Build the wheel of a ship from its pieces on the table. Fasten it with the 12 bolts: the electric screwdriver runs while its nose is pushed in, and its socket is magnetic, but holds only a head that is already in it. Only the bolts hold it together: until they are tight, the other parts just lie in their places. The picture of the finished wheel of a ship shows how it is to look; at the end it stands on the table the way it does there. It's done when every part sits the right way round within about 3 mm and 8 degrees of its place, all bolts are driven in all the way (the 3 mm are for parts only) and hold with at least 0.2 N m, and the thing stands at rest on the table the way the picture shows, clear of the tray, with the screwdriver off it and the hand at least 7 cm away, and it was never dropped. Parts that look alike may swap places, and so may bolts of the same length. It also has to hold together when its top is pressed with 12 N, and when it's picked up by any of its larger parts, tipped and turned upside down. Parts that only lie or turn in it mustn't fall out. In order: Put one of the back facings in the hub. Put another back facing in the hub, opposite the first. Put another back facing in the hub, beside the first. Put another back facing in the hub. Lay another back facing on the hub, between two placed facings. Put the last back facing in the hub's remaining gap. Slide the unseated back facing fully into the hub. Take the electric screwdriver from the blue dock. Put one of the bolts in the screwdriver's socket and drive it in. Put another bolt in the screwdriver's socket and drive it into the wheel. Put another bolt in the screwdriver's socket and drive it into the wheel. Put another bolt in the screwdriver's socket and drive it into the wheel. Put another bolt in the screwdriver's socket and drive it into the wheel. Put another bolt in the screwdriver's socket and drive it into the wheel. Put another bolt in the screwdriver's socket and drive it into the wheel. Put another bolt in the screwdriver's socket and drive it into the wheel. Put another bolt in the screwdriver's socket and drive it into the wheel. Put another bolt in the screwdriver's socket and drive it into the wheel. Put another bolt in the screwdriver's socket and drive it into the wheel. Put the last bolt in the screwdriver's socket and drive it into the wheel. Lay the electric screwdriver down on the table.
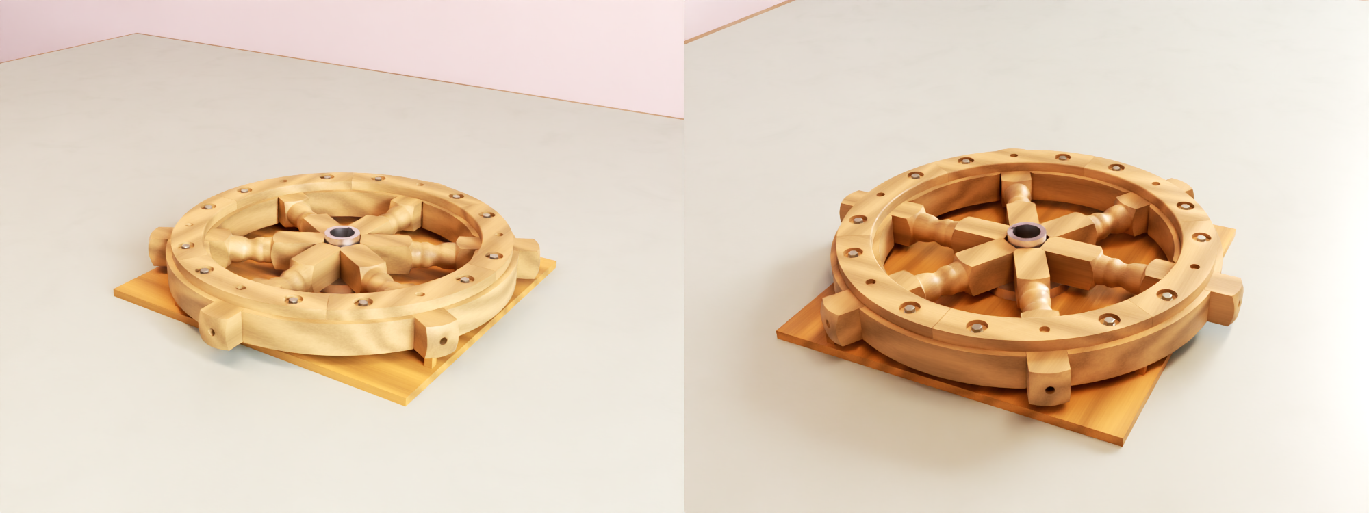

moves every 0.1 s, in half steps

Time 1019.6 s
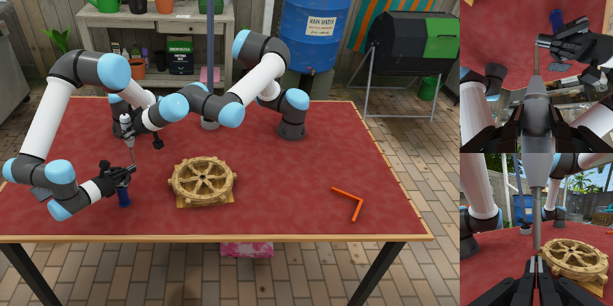C540 R414709471560510579580500440002 L416668473433564538450500413037

L500510500
L500508500
L502506499
L502504499
L500502500
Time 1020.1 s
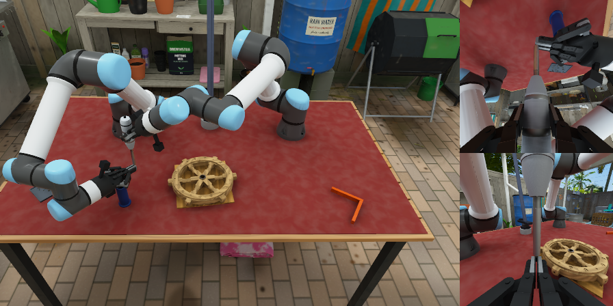C540 R414709471560510579580500440002 L416670473433564538450499413037

L500502500
L500504500
L502506499
L500510500
R500496500502500499500
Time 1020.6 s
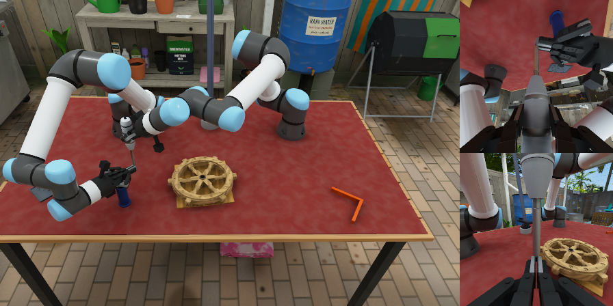C540 R414709471560511579580500440002 L416672473433563538450500413037

L497506499
L497506499
hold
hold
hold
L500502500
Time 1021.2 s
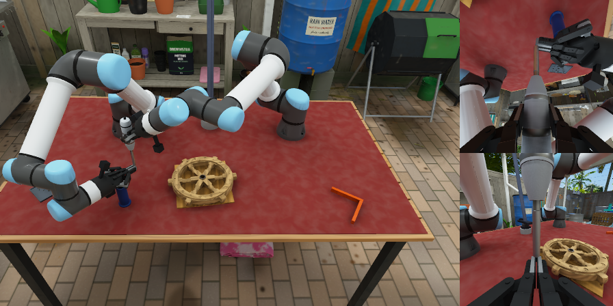C540 R414709471560510579580500440002 L416672473433564539450500413037

L500496500
L500496500
L500498500
hold
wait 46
R500500500500500500514
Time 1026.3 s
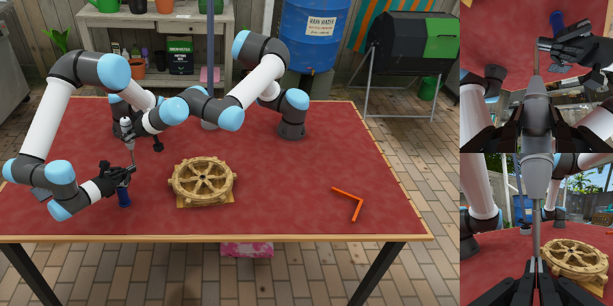C540 R414709471560510579580500440002 L416671473433564538450500413037

R500500500500500500504
R499500498 L502496499
R490502489 L506488500
R476504481495500498500 L517484500
R464504481487500492500 L539498503
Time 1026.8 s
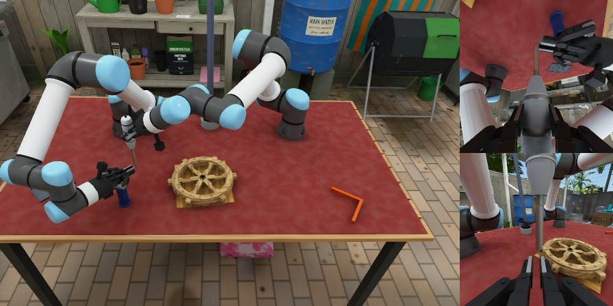C540 R412709469560511579580499440010 L418670473433564538450500413037

R456504490479500488500 L563518505500502500500
R448506497468498482500 L579532508500504500500
R446504504458494479500 L587536507502504499500
R448504508456494477500 L586540508501506497500
R449506512454492478500 L582544505499506498500
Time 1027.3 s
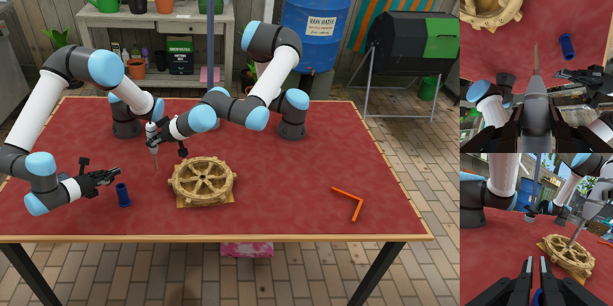C540 R398711468561524575578466447010 L439678475434563540448499415037

R450506514452490479500 L572550504499506498500
R450504516453488481500 L561554504501506497500
R451506517453486481500 L544554504
R449506518452486483500 L530550500500504500500
R449504518452484485500 L515540501
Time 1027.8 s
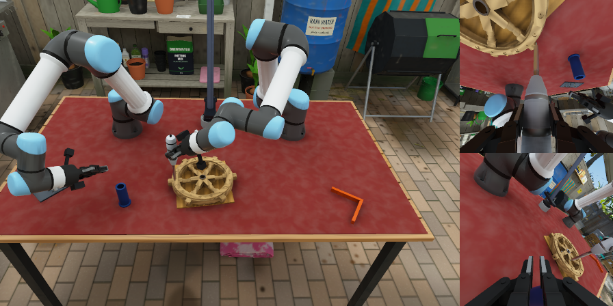C540 R384712473561543567571434478010 L453693476436564542444499417037

R449506518453482487500 L504524501
R451506517453480487500 L500510500
R454506519454478489500
R454506519454476491500
R452504519455476493500
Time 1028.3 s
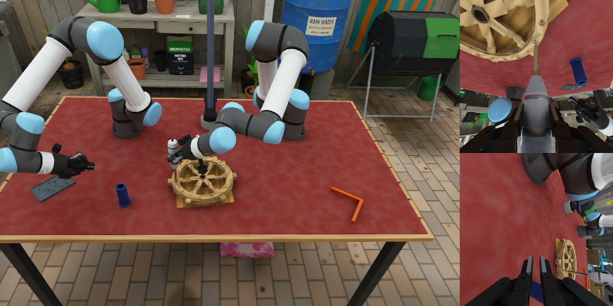C540 R371714478556562555561424522010 L454696476436564543444499417037

R451506517453474493500
R451506517454472495500
R451508517457470498500
R451510517458468500500
R449512518458466502500
